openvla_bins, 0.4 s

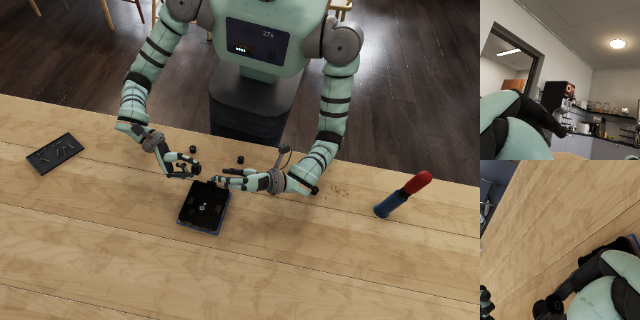R -116 23 709, 99 13 -10, -10 96 25, 5, tips 14 26 105, 14 49 106, 6 38 53. L -42 35 671, -94 -20 28, 33 -30 89, 21, tips 12 -16 104, 13 -63 105, 5 -36 62. Base. Camera 1554, 7 -54 -84

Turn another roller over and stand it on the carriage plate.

143 128 115 143 161 135 0 128 128 128 128 128 128 128 128 128 128 128 128 128 128 128 66 128 128 128 128 128 128 128 128 128 128 128 128
